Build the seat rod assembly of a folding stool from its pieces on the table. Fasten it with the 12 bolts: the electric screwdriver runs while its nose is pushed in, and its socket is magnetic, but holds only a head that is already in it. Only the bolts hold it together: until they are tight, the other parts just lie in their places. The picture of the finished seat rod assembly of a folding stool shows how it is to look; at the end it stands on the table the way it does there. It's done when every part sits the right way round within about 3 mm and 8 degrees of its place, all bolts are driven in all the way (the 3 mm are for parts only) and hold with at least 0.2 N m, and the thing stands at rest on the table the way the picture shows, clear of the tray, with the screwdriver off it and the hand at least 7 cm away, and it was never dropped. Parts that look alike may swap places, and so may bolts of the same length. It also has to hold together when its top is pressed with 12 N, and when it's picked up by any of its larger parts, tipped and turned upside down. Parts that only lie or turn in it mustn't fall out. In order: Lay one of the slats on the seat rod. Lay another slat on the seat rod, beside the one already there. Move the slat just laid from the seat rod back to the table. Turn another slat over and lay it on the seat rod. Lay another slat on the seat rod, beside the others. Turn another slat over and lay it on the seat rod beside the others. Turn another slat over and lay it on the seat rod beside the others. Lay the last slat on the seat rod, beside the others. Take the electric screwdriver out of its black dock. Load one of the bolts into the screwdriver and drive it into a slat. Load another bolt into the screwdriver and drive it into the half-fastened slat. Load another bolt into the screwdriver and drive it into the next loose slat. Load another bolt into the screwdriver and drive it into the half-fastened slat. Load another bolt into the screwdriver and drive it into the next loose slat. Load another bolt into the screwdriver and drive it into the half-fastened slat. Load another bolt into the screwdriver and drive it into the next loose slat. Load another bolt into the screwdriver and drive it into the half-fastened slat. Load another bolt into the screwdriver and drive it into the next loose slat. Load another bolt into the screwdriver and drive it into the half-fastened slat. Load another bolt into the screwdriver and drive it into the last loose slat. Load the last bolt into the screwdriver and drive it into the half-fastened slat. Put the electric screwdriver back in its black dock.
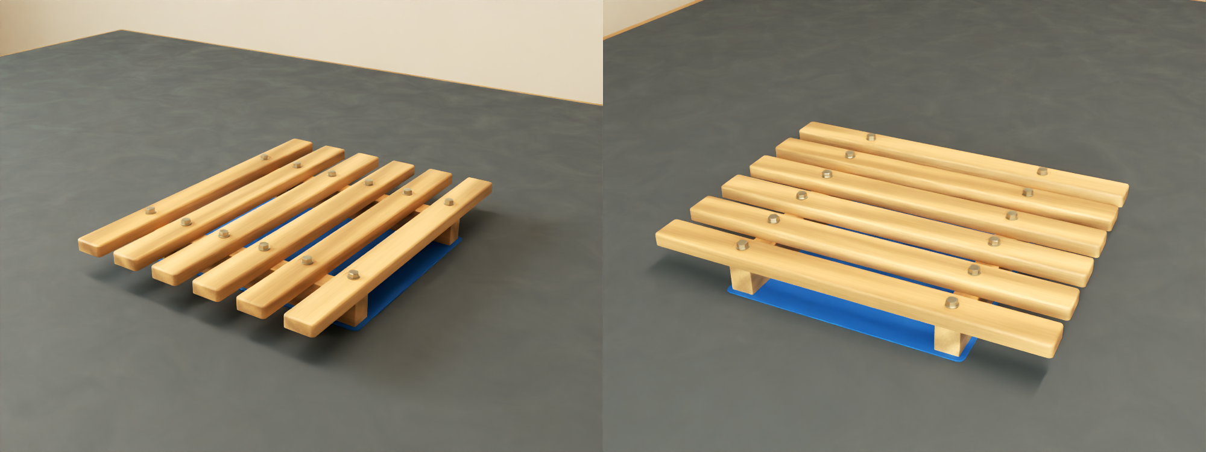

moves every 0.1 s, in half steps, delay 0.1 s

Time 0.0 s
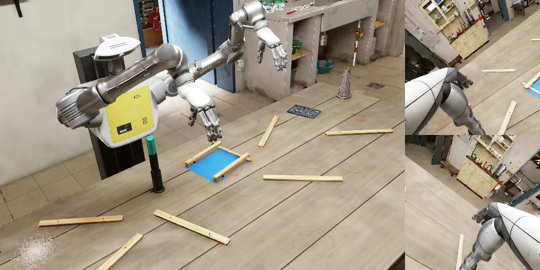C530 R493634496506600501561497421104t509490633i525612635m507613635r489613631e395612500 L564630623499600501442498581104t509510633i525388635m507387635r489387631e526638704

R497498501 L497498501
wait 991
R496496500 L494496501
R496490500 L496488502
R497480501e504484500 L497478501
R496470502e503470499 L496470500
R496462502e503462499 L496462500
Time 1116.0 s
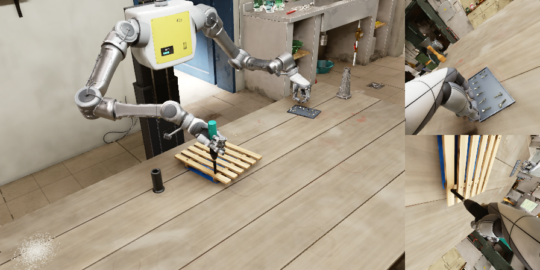C530 R503674522550537422564545562000t525580621i525585604m506548580r488546577e380639572 L618708688498600501424498564000t518460622i519438624m507453580r489456571e541672769

hold
hold
R497508501
hold
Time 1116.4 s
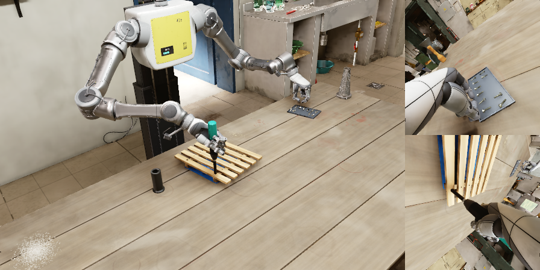C530 R503674522550538422564545562000t525580621i525585604m506548580r488546577e380639572 L618708688498600501424498564000t518460622i519438624m507453580r489456571e541672769

hold
R496508502
hold
R497508501
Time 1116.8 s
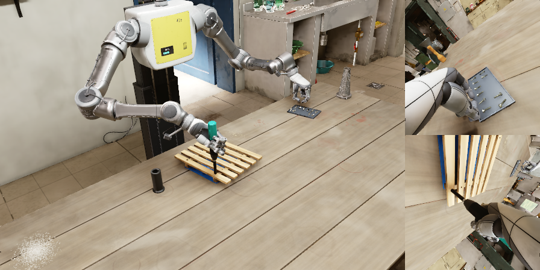C530 R503675522550538422564545562000t525580621i525584604m506548580r488546577e380640572 L618708688498600501424498564000t518460622i519438624m507453580r489456571e541672769

R497508501
hold
R497510501
hold
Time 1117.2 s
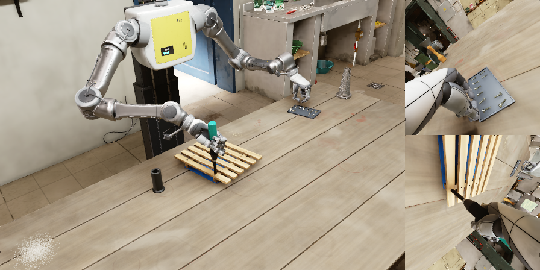C530 R503675522550538422564545562000t525580621i525584604m506548580r488546577e380640572 L618708688498600501424498564000t518460622i519438624m507453580r489456571e541672769

hold
L498500499
L497510493
L493522488501498498500
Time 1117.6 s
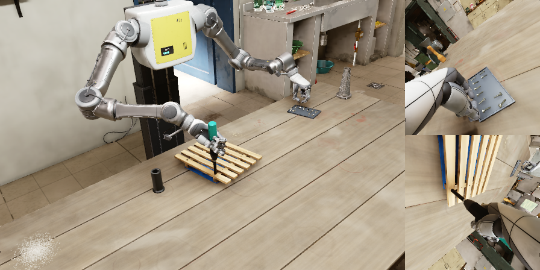C530 R503675522550538422564545563000t525580621i525584604m506548580r488546577e380640572 L618708687499600501424498564000t518460622i519438624m507453580r489456571e541672769

L493526488
L494524491
L496518495
L498510499
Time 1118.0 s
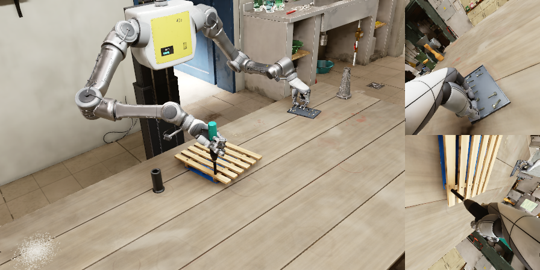C530 R503675522550538422564545562000t525580621i525584604m506548580r488546577e380640572 L617713685499600501423498564000t518460622i519438624m507453580r489456571e540674767

L499506502
L497506501
L498506499
L498504499
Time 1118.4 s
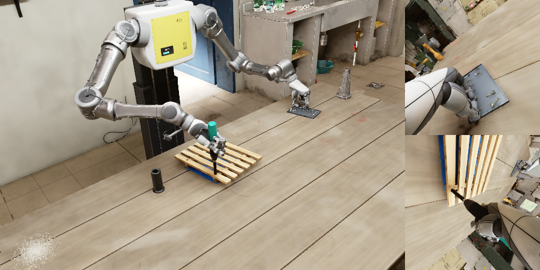C530 R503675522550538422563545563000t525580621i525584604m506548580r487546577e380640572 L617715685499600501423499564000t518460622i519438624m507453580r489456571e539675766

hold
hold
Lt500499500i500501500
hold
